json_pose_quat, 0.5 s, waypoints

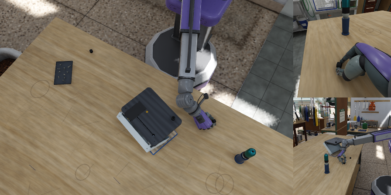R 621 459 15, -51 35 -79, 64 77 -7, 1, tips 15 33 122, 15 65 123, 7 33 79, -9 30 71, -18 31 63. Base. Camera 1144 405 1300, -33 -22 -92, -52 85 -2
{"arm": {"position": [0.621, 0.459, 0.015], "rotation": [0.317, -0.331, -0.885, -0.079], "gripper": 0.001, "thumb": [0.015, 0.033, 0.122], "index": [0.015, 0.065, 0.123], "middle": [0.007, 0.033, 0.079], "ring": [-0.009, 0.030, 0.071], "little": [-0.018, 0.031, 0.063]}, "base": [0.000, 0.000, 0.000]}

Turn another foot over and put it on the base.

{"arm": {"gripper": 0.013, "thumb": [0.015, 0.025, 0.122], "index": [0.015, 0.071, 0.123], "middle": [0.007, 0.035, 0.084], "ring": [-0.009, 0.030, 0.075], "little": [-0.017, 0.031, 0.065]}}
